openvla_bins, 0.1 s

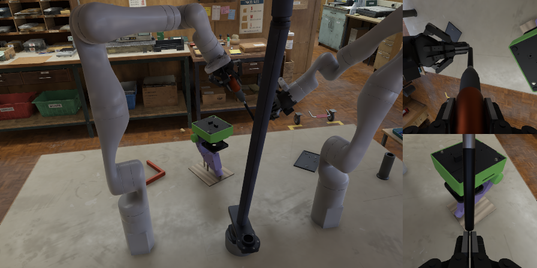R 242 -64 1179, -72 59 37, 4 -50 87, 2. L 119 -192 1102, 50 55 67, -85 44 29, 34. Camera 813, -3 -87 -50

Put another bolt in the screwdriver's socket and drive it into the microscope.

128 128 128 128 128 128 45 128 128 128 128 128 128 0
